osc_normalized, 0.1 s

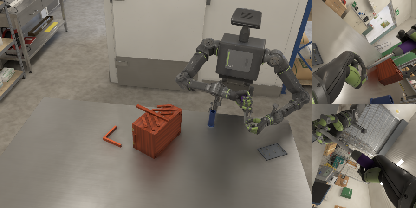R 550 134 1058, 72 68 -13, -67 73 10, 0, tips 36 63 103, 20 36 70, 6 35 69, -9 32 64, -21 38 54. L 481 123 886, 15 -99 -8, -98 -16 11, 0, tips 18 -41 106, 20 -53 107, 7 -45 63, -10 -43 56, -22 -42 51. Base. Camera 1996 96 2090, -76 -27 -60, -34 94 1

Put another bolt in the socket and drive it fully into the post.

[0.000, 0.000, 0.000, 0.000, 0.000, 0.000, 1.00, 0.000, 0.000, 0.000, 0.000, 0.000, 0.000, 0.000, 0.000, 0.000, 0.000, 0.000, 0.000, 0.000, -0.006, 0.000, 0.000, 0.000, 0.000, 0.000, 0.000, 0.000, 1.00, 0.000, 0.000, 0.000, 0.000, 0.000, 0.000, 0.000, 0.000, 0.000, 0.000, 0.000, 0.000, 0.000, 0.000, 0.000, 0.000, 0.000, 0.000]
